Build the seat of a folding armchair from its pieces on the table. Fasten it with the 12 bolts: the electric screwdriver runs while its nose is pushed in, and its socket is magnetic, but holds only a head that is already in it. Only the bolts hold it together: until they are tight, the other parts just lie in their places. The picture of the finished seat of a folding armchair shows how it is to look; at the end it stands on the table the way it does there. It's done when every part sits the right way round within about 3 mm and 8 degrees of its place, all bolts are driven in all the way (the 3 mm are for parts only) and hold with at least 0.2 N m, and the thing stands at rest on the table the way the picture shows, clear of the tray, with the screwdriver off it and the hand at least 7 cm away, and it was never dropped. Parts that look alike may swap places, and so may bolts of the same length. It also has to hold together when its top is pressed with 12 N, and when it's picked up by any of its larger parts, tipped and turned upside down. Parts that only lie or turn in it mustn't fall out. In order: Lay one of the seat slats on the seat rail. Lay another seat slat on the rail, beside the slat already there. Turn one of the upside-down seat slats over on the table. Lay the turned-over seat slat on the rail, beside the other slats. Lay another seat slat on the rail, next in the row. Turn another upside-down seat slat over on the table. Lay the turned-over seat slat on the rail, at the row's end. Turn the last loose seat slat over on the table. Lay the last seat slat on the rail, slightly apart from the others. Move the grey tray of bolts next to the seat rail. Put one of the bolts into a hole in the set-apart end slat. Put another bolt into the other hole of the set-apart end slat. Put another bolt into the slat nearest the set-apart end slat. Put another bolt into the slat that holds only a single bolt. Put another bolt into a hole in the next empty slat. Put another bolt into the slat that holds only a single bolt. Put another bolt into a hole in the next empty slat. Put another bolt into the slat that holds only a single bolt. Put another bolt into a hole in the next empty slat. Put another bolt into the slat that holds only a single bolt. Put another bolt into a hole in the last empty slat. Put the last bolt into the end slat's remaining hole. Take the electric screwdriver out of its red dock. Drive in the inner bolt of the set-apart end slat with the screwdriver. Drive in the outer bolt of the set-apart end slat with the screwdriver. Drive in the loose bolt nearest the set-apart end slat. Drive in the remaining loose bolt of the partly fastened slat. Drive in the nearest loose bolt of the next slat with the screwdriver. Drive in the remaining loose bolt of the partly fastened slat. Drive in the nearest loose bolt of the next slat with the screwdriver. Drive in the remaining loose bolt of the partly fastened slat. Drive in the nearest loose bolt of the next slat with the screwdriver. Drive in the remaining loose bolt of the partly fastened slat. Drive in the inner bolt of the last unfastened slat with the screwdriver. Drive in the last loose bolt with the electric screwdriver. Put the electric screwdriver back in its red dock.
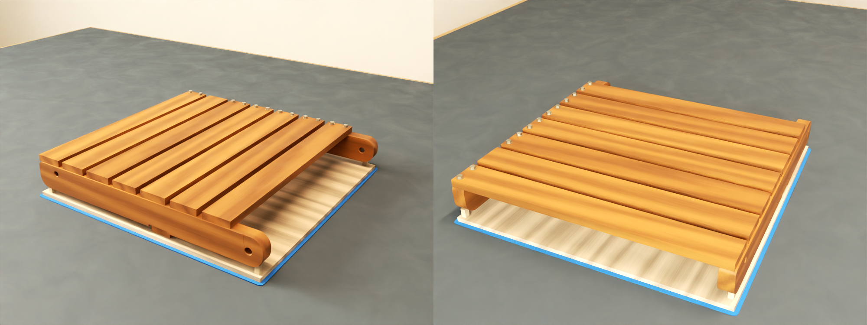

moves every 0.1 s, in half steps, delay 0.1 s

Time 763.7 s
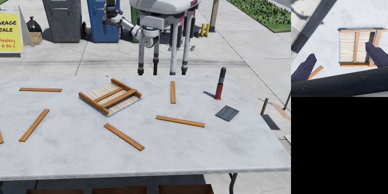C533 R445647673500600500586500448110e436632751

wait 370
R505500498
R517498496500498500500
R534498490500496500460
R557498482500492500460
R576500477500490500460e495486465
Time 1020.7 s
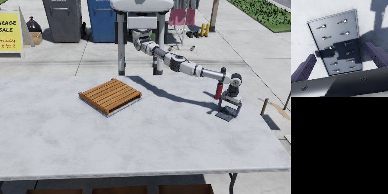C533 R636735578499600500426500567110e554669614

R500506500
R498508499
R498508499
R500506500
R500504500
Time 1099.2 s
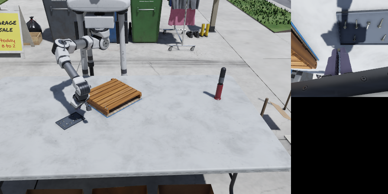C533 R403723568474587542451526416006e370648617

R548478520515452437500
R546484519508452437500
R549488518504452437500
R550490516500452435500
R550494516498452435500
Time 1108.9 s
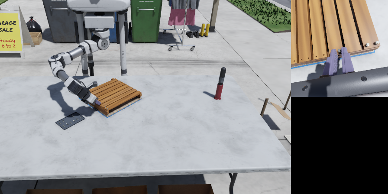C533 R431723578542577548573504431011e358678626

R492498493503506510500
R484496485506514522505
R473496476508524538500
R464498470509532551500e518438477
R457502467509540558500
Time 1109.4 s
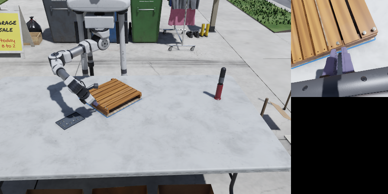C533 R427722574532582547560521423015e360673624

R452504463508544561497
R450504463504546564500
R453504462500546565500
R454506460496546563507
R454508460494546562500
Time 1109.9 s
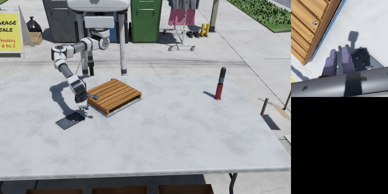C533 R414723564500590544503544410013e368658616

R452510463490546563500
R452514465484544560500
R453522466480544559500
R459528468481540553500
R468532472483530543500
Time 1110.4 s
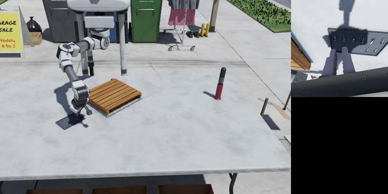C533 R401728554466585540443515419013e382653608

R480530481487520532500
R489522489493512517500
R496514494497504507500
hold
hold
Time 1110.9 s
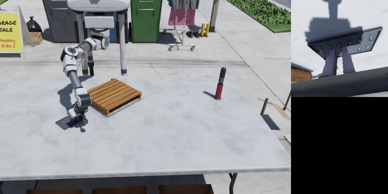C533 R397733551457582539433500426013e387656606

hold
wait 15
R498502499
R496506498498498499500
R496508498498496499500
R496508498
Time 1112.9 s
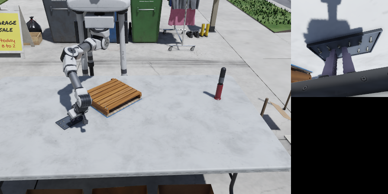C533 R397734550457582537434500425013e387657606

R498510499
R500508500
R502506501
hold
hold
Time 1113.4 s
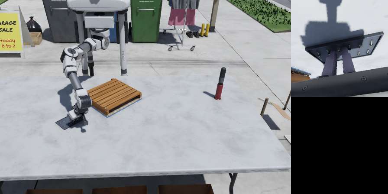C533 R397736550457582537435500424013e387658606

R500500500500500500487
hold
hold
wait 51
R502496501501498498500
R504486502502494494500
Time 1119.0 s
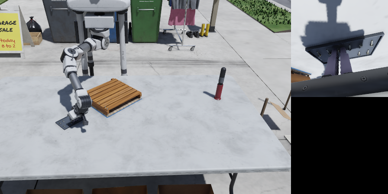C533 R397736550457582537435500424006e387657606

R510474506506490485500
R518462518513482473500
R527456528516472461500
R537460537518464449500
R544470541519458443500
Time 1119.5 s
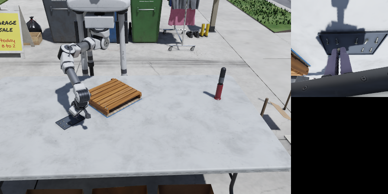C533 R402727555470587538452521415006e378652611

R545478544516454440500
R545482544512454438500
R545486544510454437500
R543488543506454438500
R541492543502456436500
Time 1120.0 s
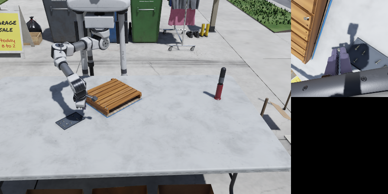C533 R414722566503590543510543410006e365657619

R541494543498456436500
R542496541493456437500
R540498540491460438500
R533502535490466444500
R525504528491474458500
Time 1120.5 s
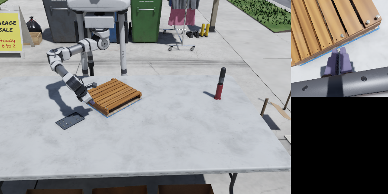C533 R424720576533583546559520422006e357669626

R517504518494482472500
R509502510495490485500
hold
hold
hold
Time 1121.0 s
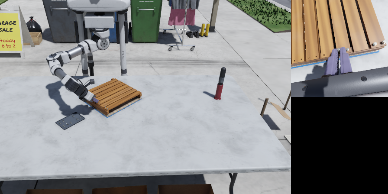C533 R428721581544576547573500431006e354678630

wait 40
R502502501
R501504503501500498500
R498506504
R498506504
R500506500
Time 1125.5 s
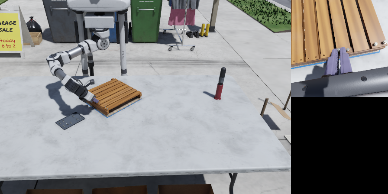C533 R427722581545576547573500431006e354679631

R501504498
R501506498
hold
hold
hold
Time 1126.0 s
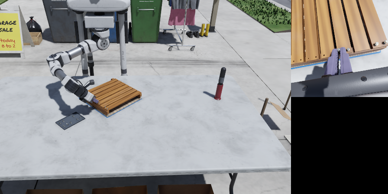C533 R428722581545575548573500431006e354679631

hold
hold
hold
hold
hold
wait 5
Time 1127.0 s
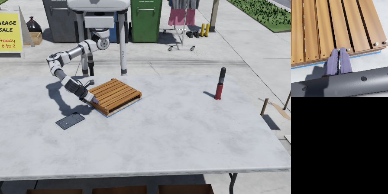C533 R428722581545575548573500431006e354679631

hold
hold
hold
hold
hold
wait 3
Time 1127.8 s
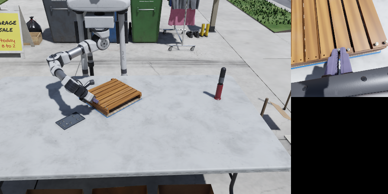C533 R428722581545575548573500431006e354679631

hold
hold
hold
hold
hold
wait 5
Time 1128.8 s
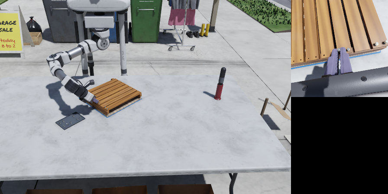C533 R428722581545575548573500431006e354679631

hold
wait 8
R501504498
R501502498
hold
hold
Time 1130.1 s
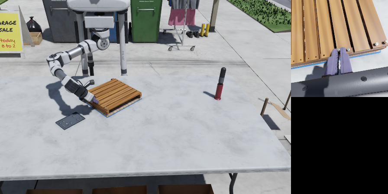C533 R428722581545576547573500431006e354679631

R501502498
hold
R501504498
R501506498
hold
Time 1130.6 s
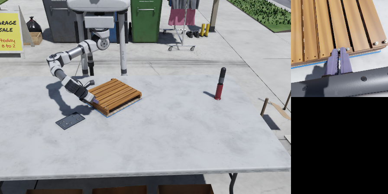C533 R428723581545576548573500431006e354679630

hold
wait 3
R501502498500500500514
R501502498500500500505
hold
hold
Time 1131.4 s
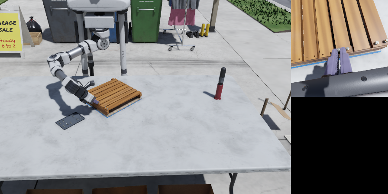C533 R428723581544576548573501432017e355679630

hold
hold
hold
hold
hold
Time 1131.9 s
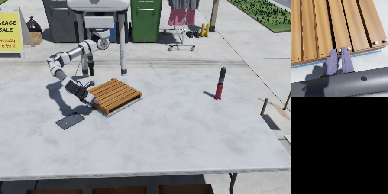C533 R428723581545576548573500431011e355679630

hold
hold
hold
hold
hold
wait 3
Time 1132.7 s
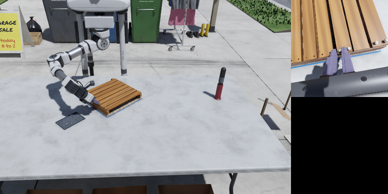C533 R428723581545576548573500431011e355679630

hold
hold
hold
hold
hold
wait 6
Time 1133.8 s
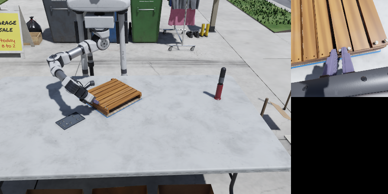C533 R428723581545576548573500431011e355679630

hold
hold
hold
hold
hold
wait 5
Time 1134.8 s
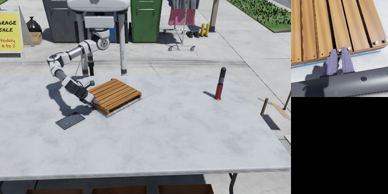C533 R428723581545576548573500431011e355679630

hold
hold
hold
hold
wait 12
R497498497500504504500
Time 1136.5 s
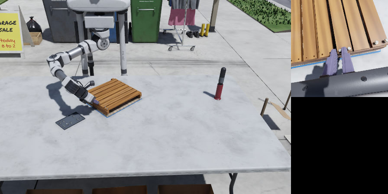C533 R428723581545576548573500431011e355679630

R489496491504508512500
R478496480507516525505
R469494466510524539500
R459494453511534552500
R453498446513540559497
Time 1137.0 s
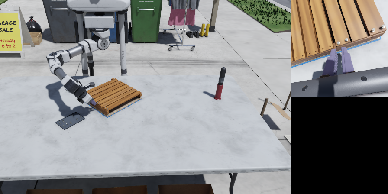C533 R423722576536581547563516424015e356673627

R450502443511544563500
R447504444506546565500
R446506446502548565500
R446506448498548564500
R448508447494546562500
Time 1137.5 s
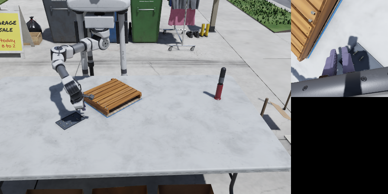C533 R410723562506589545509545411012e368659616

R448510449492546563500
R447516450487546564500
R447526450483544562500
R452532453482540555500
R460536460484532545500
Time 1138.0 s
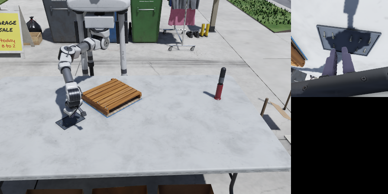C533 R396726548473587542448524418012e384656607

R473532472487522532500
R484524485492512519500
R494514493494504509500
hold
hold
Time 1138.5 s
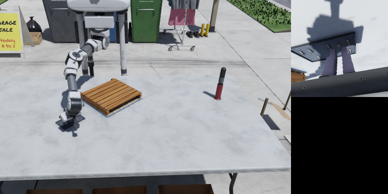C533 R389733541459582540431500428012e394662603

hold
R500502500
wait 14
R499502502
R497504503
R497508503
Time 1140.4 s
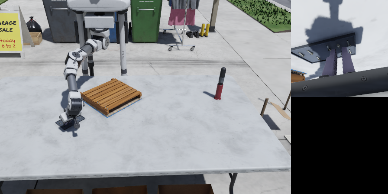C533 R389733542459582540431500428012e393662604

R498510504
R499510502
R500510500
R501508498
hold
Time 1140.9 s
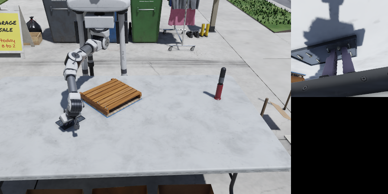C533 R389736542459582540431500428012e393663604

R500504500
hold
R500504500500500500488
hold
hold
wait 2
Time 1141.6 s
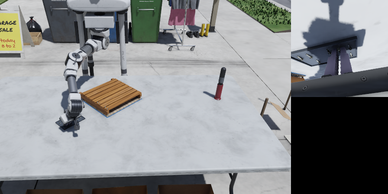C533 R389736542459582540431500428006e393664603

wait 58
R499500502
R502492505500500496500
R506478511497498490500
R519462523493494480500
R529454540489490468500
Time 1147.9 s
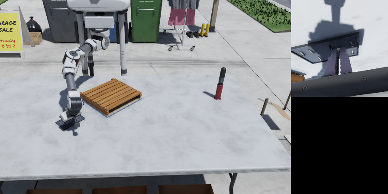C533 R391732545464586537433503426006e386658607

R544456557485488453500e388438569
R555462567480484442500
R562472570475482438500
R566480572472480437500
R565486574468480435500
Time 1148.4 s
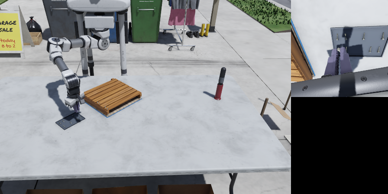C533 R403723560501598517448515416006e361648624

R562488575465480436500
R558490575464480440500
R555490572464480444500
R549494561468484452500
R540498546474490463500
